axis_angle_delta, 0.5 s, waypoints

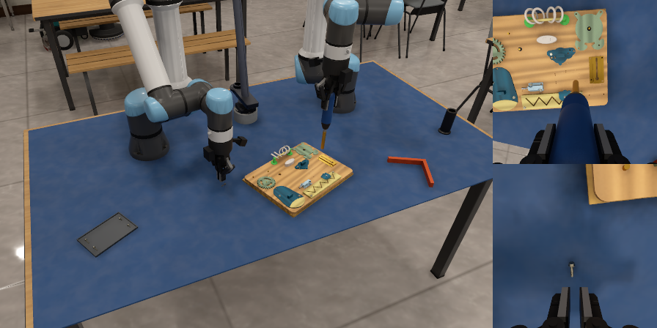R 368 -245 60, 0 -2 -100, 98 22 0, 8. L 430 96 291, -1 0 -100, -27 96 0, 32. Camera 1337 -579 925, -71 31 -63, 40 92 1

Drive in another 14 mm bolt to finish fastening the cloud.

right position: 0.0 0.0 -1.2; rotation: -0.94 -0.34 -0.05 3.1; gripper: 0.9
left position: -0.1 0.0 0.1; rotation: 0.97 0.17 0.17 0.1; gripper: 0.0
